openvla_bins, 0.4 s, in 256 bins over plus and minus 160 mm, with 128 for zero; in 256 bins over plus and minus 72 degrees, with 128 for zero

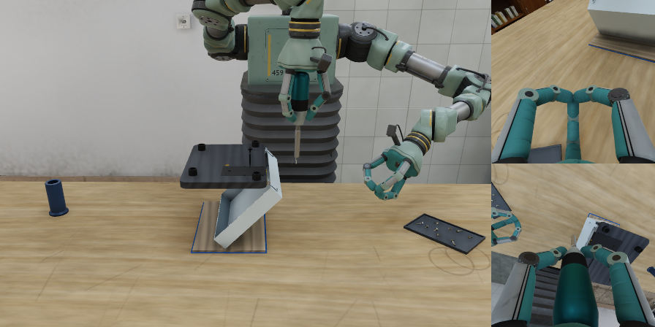R 109 -103 844, -1 93 38, -98 -9 18, 23, tips 0 -19 146, 18 11 146, -16 9 146. L 297 65 952, -69 67 -28, -70 -52 48, 3, tips 0 9 132, 8 -5 132, -8 -5 132. Base. Camera 515, -1 -93 -37

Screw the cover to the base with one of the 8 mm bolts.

94 125 110 128 138 132 15 128 129 128 128 128 128 128 128 128 162 140 123 140 145 108 12 128 129 128 129 128 129 128 128 128 128 128 128
